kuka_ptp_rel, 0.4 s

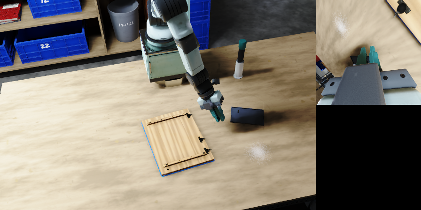R joints 5 51 20 128 -12 -22 48, 427 129 83, 36 37 -86, -42 -75 -50, 11. Camera 1352 -247 1173, -70 9 -71, 18 98 -6

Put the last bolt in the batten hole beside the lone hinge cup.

PTP_REL {A1 -11.31, A2 -2.86, A3 -7.51, A4 -1.14, A5 -5.16, A6 6.86, A7 -12.83}
